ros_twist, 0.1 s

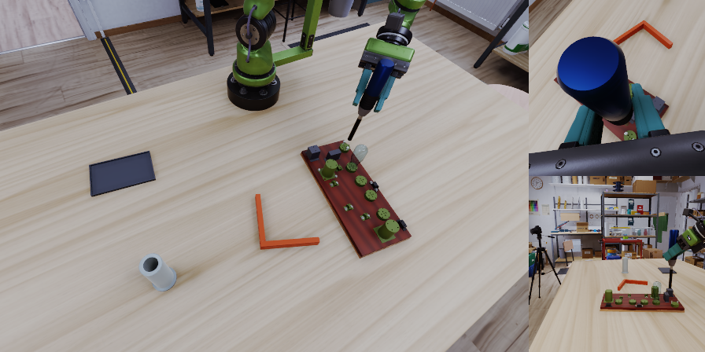R 355 75 206, 45 -61 -65, -80 -59 0, 36. Camera 622 -380 588, -45 34 -83, 52 85 7

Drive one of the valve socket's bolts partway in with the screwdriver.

twist: {linear: {x: -0.010, y: 0.009, z: -0.072}, angular: {x: 0.01, y: 0.00, z: 0.05}}
gripper: {position: 0.001}
